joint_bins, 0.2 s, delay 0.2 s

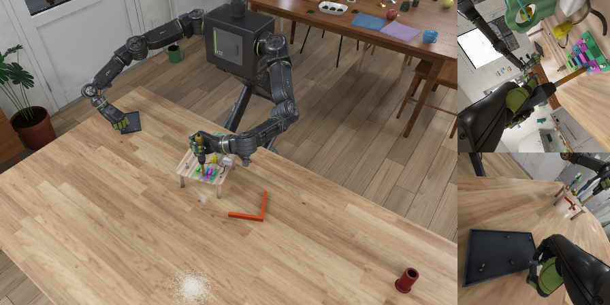R joints 81 29 -114 28 -33 83 65, 561 -291 774, 0 0 -100, -23 97 0, 1, tips 18 35 106, 18 59 108, 7 44 74, -10 40 66, -22 39 59. L joints 60 38 -30 57 114 -75 -150, 661 243 994, 83 -47 -30, 51 85 8, 0, tips 65 -96 79, 21 -31 74, 5 -28 61, -11 -28 56, -27 -35 65. Torso joints 358. Base. Camera 1253 895 1890, -55 -43 -71, -60 80 -2

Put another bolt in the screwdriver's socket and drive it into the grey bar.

128 128 128 128 128 128 128 4 128 128 128 128 128 128 128 128 128 128 128 128 128 128 128 128 128 128 128 128 128 128 0 128 128 128 128 128 128 128 128 128 128 128 128 128 128 128 128 128 128 128
